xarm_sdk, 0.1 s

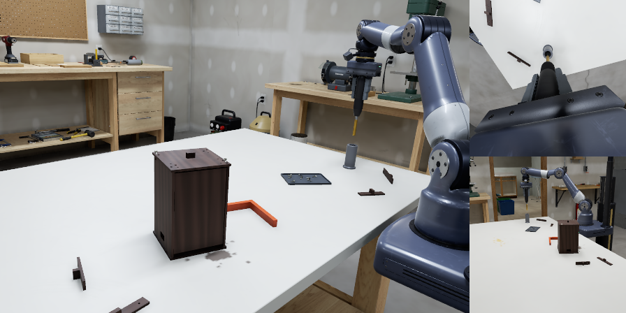R 502 -365 272, 0 0 -100, 100 -1 0, 33. Base. Camera -128 957 436, 65 -70 -29, -72 -69 6
arm.set_servo_cartesian([501.9, -365.0, 272.5, -179.8, -0.1, 89.7])
arm.set_gripper_position(255)
base.move(0.0, 0.0, 0.0)

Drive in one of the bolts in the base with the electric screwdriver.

arm.set_servo_cartesian([501.9, -365.5, 273.3, -179.8, -0.1, 89.7])
arm.set_gripper_position(2)
base.move(-0.1, 13.0, 0.0)
